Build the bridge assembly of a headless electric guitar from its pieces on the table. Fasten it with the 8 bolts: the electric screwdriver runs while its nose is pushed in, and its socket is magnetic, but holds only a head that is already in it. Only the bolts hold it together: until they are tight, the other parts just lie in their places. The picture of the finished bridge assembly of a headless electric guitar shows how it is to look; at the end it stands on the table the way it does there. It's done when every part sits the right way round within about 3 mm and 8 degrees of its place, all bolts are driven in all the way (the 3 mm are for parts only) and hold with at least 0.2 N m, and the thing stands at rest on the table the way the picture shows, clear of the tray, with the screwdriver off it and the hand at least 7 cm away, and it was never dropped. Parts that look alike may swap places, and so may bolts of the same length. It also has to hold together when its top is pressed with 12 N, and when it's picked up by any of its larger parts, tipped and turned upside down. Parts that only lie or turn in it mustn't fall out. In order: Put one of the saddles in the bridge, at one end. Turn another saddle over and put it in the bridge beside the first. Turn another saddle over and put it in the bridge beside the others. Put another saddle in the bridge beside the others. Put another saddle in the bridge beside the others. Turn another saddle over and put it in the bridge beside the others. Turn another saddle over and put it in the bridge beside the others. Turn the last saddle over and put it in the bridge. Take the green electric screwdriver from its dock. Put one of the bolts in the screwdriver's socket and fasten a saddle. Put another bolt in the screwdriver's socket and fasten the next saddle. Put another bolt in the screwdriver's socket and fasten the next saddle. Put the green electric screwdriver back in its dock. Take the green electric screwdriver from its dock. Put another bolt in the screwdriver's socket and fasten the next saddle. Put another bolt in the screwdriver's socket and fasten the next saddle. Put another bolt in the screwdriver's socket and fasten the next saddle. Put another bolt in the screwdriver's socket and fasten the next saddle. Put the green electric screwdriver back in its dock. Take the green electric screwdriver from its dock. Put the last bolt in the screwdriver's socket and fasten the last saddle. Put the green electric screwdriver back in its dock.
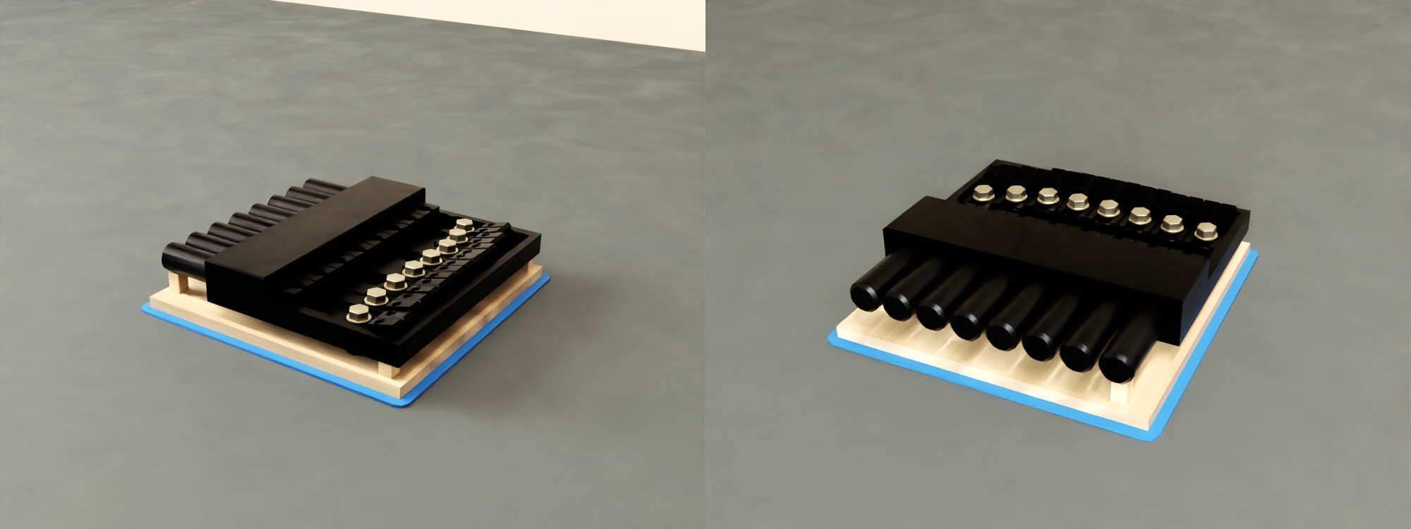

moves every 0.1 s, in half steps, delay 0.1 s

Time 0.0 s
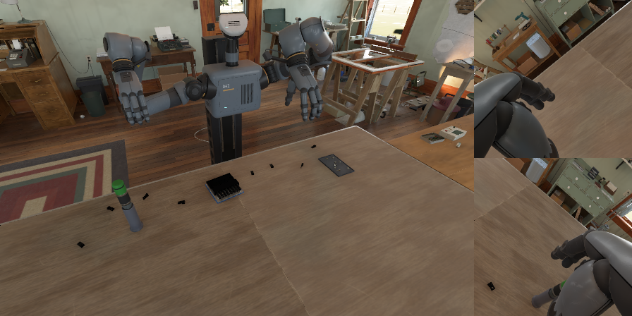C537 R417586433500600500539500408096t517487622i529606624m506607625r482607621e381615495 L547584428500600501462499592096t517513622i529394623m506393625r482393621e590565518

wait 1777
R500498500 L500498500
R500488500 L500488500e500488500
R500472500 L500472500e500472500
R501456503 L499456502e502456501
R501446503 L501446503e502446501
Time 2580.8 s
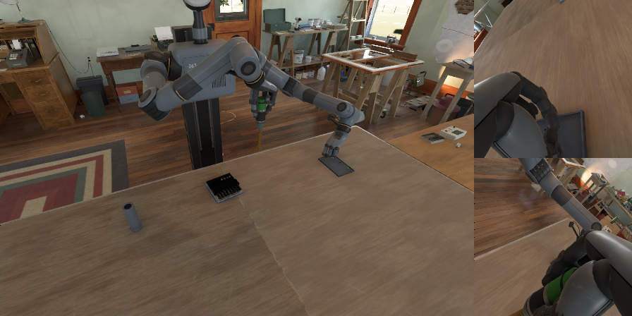C537 R520591443500600501572499570026t517517624i524558625m506560624r486543556e427583440 L609672481501600496568502574000t517461607i524448609m506456568r487459561e571615562

L432476481468510493500
L423474481466510494500
L421472480464512493500
L424474479463512495500
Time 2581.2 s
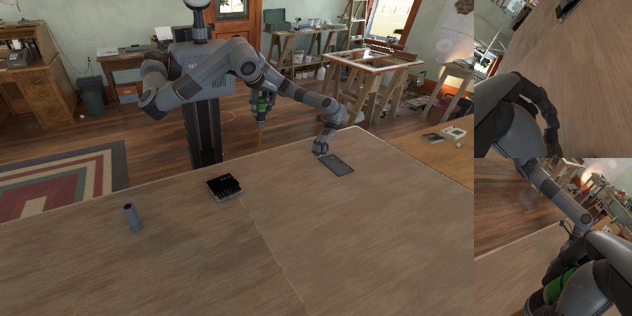C537 R520591443500600501572499570026t517517624i524558625m506560624r486543556e427583440 L595668476505596474574514566000t517461607i524448609m506456568r487459561e565619573

L424476479464512497500
L424476479464512497500
L422476479462512496500
L424478479464512497500
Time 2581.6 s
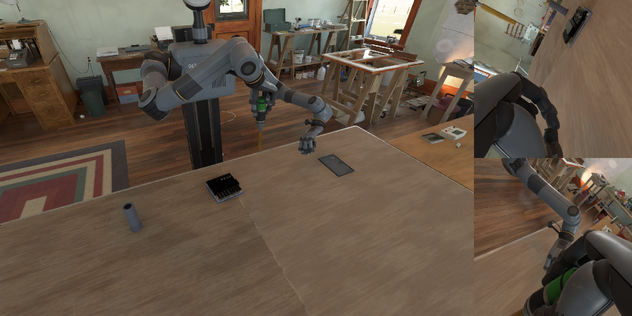C537 R520591443500600501572499570026t517517624i524558625m506560624r486543556e427583440 L579662471505586449580528554000t517461607i524448609m506456568r487459561e556626581

L426480480464512497500
L426478478463512499500
L425476478462512501500
L425478478462512501500
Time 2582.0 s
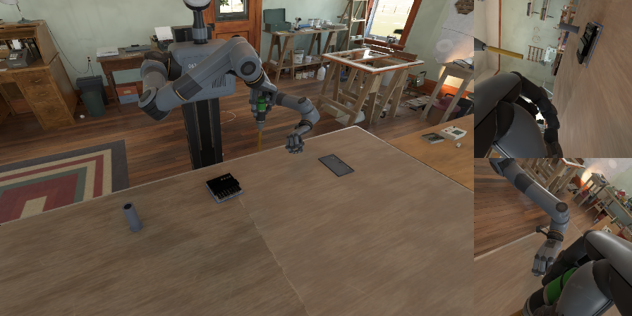C537 R520591443500600501572499570026t517517624i524558625m506560624r486543556e427583440 L563657465501569427584539538000t517461607i524448609m506456568r487459561e545632584

L425480478464512502500
L426480478464512502500
L426478478464512502500
L427478477463512504500
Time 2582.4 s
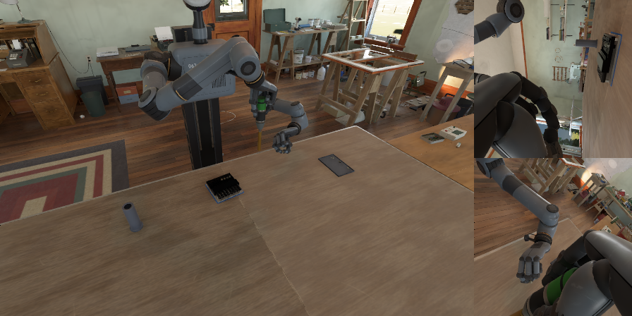C537 R520591443500600501572499570026t517517624i524558625m506560624r486543556e427583440 L547652460494547412586547519000t517461607i524448609m506456568r487459561e534637583

L424478475463512504500
L422478474463512505500
L424476475464512506500
L435480478470510504500e472512474
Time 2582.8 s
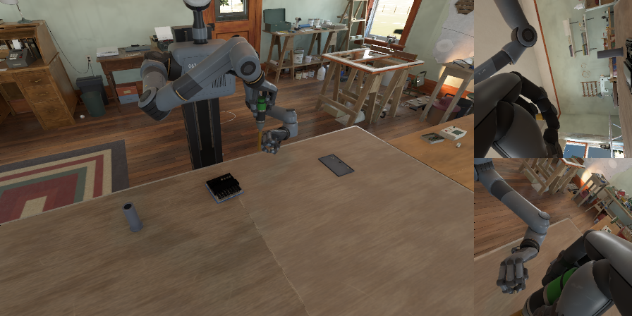C537 R520591443500600501572499570026t517517624i524558625m506560624r486543556e427583440 L530647454485521403585552498000t517461607i524448609m506456568r487459561e524642578

L449486482477508503500e495506482
L466492472488506503500e520502480
L480498456
L490498454
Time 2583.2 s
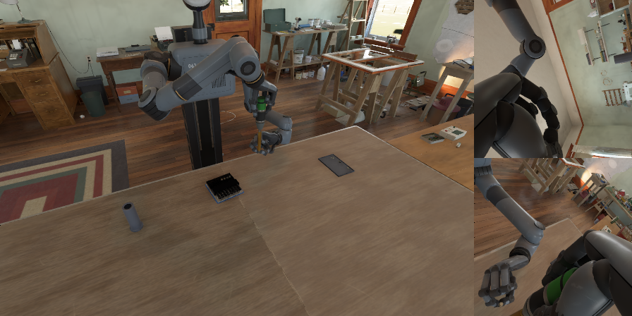C537 R520591443500600501572499570026t517517624i524558625m506560624r486543556e427583440 L520644448480507402584553487000t517461607i524448609m506456568r487459561e522643573

L494496464500500500500
L496496481
hold
hold
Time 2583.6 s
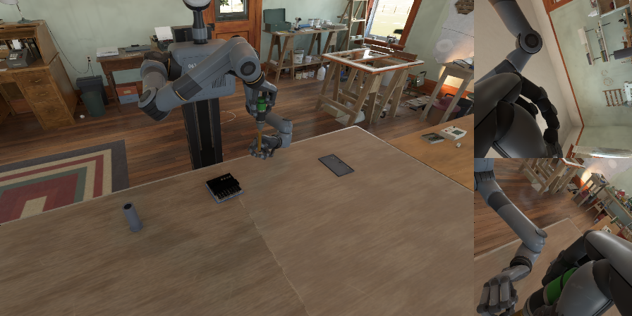C537 R520591443500600501572499570026t517517624i524558625m506560624r486543556e427583440 L519643441480506402583553486000t517461607i524448609m506456568r487459561e524644567

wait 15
Lt501497499
hold
hold
hold
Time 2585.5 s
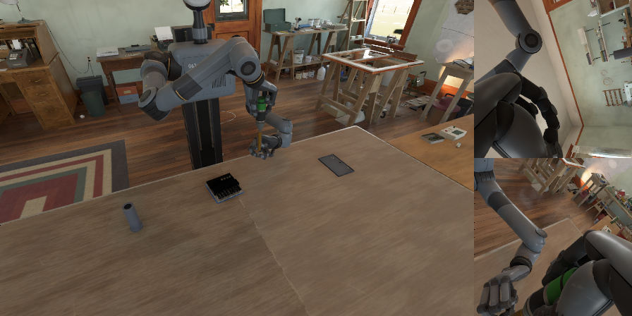C537 R520591443500600501572499570026t517517624i524558625m506560624r486543556e427583440 L519643441480507402583553486000t517461607i524448609m506456568r487459561e524644567

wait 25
Lt500498499
hold
Li500504497
Lt501497499
hold
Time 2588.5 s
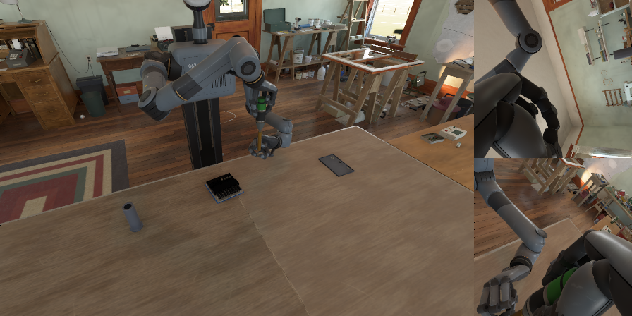C537 R520591443500600501572499570026t517517624i524558625m506560624r486543556e427583440 L519643441480507402583553486000t516461607i524448609m506456568r487459561e524644567

hold
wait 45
Lt502497499
hold
Li500505497
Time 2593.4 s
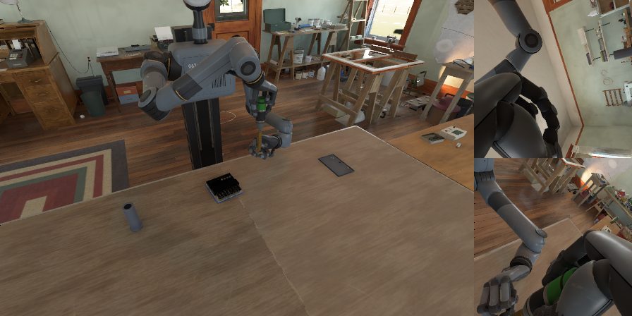C537 R520591443500600501572499570026t517517624i524558625m506560624r486543556e427583440 L519643441480507402583553486000t517461607i524448609m506456568r487459561e524644567

hold
hold
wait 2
L501496498
L502488495
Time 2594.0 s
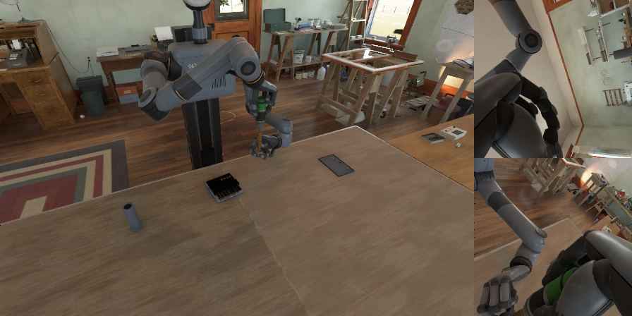C537 R520591443500600501572499570026t517517624i524558625m506560624r486543556e427583440 L519643441480507402583553486000t517461607i524449609m506456568r487459561e524644567

L502480490
L501478494
L498480499
L499484502
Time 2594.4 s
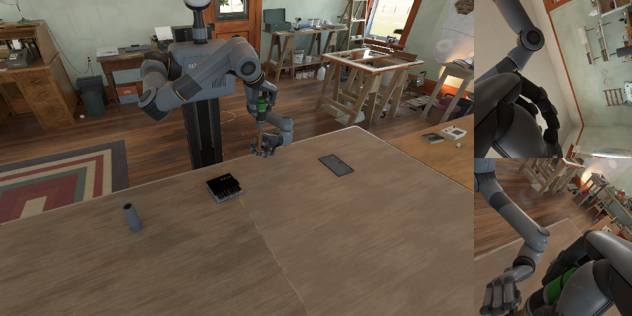C537 R520591443500600501572499570026t517517624i524558625m506560624r486543556e427583440 L520640439480507402583553486000t517461607i524449609m506456568r487459561e525644565

L499488502
L500490500
L500494500e507498503
hold
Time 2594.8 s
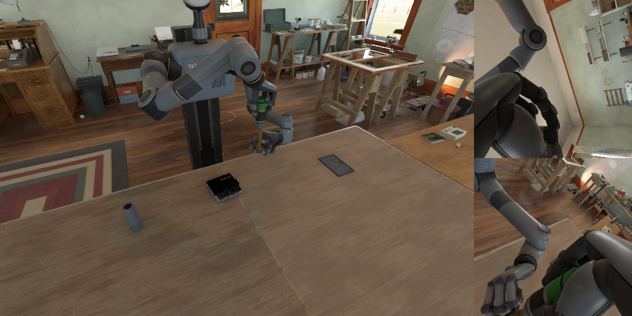C537 R520591443500600501572499570026t517517624i524558625m506560624r486543556e427583440 L520637440480507402583553486000t517461607i524449609m506456568r487459561e525644566

hold
L499498502
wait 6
R500498500500506500500
R500500500500518500500
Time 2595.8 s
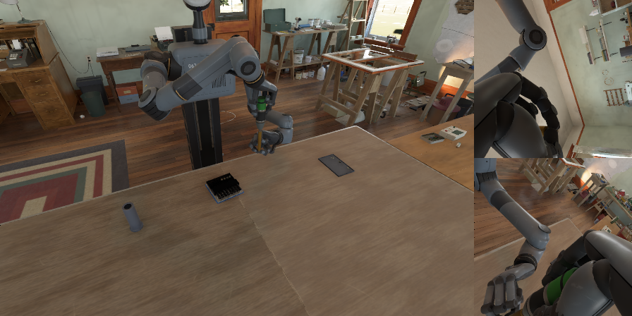C537 R520591443500600501572499570026t517517624i524558625m506560624r486543556e427583440 L519637440480507402583553486000t517461607i524449609m506456568r487459561e526644566

R503500499500528500500
R503500499500532500500 Lt501497499
R504500502499534502500
R508500508494534504500
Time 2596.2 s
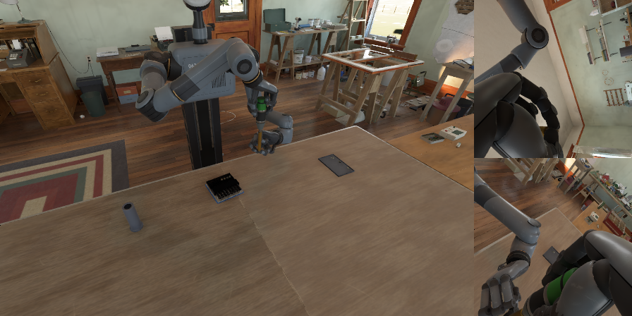C537 R521591443500600501583499556026t517517624i524558625m506561624r486543556e424584440 L519637440480507402583553486000t517461607i524449609m506456568r487459561e526644566

R507498514490534502500
R498496514491534496500
R488498508494534489500
R482500496501532487500
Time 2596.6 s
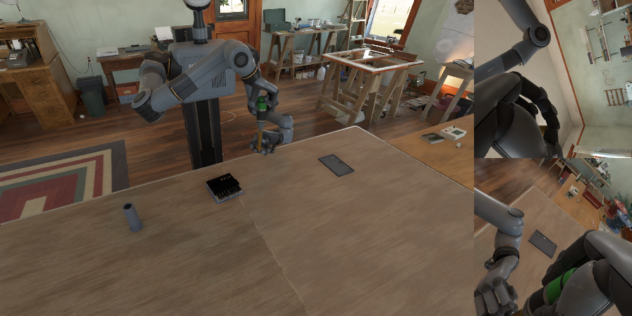C537 R522591445499600496595502533026t517517624i524558625m506561624r486543556e421585439 L520637440480506402583553486000t517461607i524449609m506456568r487459561e526644566

R483500488507532488500
R490500483512532492500
R498500479512532497500
R505500478513534501500
